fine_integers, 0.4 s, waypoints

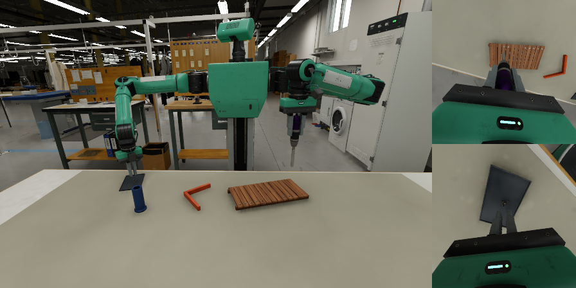R 499 -474 55, 0 0 -100, -78 63 0, 10. L 550 248 293, 0 0 -100, 27 -96 0, 29. Base. Camera 1316 118 515, -92 -20 -33, -19 98 -4
49924,-47422,5531,13496,-28339,13,1000,55020,24834,29277,-31069,-4354,-62,2919,0,0,0

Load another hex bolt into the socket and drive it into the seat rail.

49456,-47487,5852,17617,-25967,-9,1000,55027,24830,29348,-31085,-4352,-63,32,0,8,-1
